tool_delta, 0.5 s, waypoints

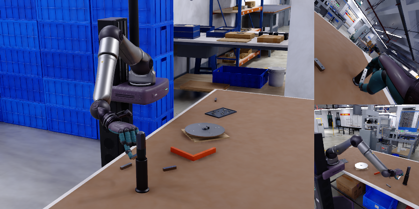R -83 580 1347, 29 83 -47, 60 -54 -59, 30, tips 16 16 124, 15 77 125, 6 45 63, -10 43 56, -22 42 51. Base. Camera 682, 0 29 96, 100 1 0

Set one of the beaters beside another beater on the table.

R569509508494485434485t501515498i501487498m500500500r500500500l500500500 B500500500
